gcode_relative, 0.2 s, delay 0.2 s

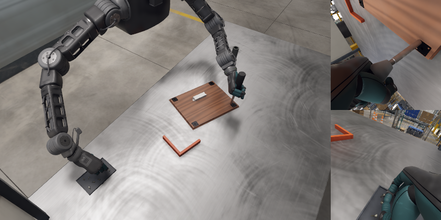R 412 -657 22, -4 26 -97, 98 17 0, 0, tips 18 39 106, 20 51 108, 7 45 63, -10 43 56. L 678 69 120, 94 23 -26, -14 94 32, 0, tips 36 -62 104, 19 -35 73, 6 -35 72, -9 -30 68. Base. Camera 936 -801 962, -45 47 -76, 72 69 0

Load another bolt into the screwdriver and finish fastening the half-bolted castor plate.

T1 G91 G1 X0.9 Y1.8 Z3.1
T2 G91 G1 X-0.2 Y0.4 Z0.9
